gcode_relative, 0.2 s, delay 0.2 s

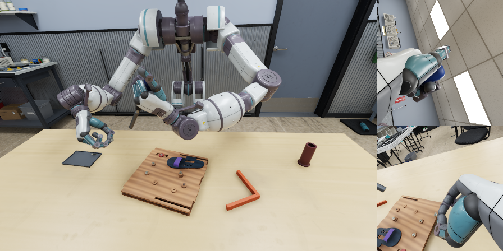R 719 -239 151, -7 75 -66, 98 -6 -17, 0, tips 24 48 133, 28 67 135, 9 56 78. L 710 -84 426, -46 -51 73, -87 42 -26, 0, tips 86 -117 98, 31 -42 88, 7 -42 72. Base. Camera 1233 127 550, -85 -9 -52, -8 100 -3

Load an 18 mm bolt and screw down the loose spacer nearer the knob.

T1 G91 G1 X8.4 Y26.6 Z9.4 A7.2 B-0.8 C2.7 S0.0
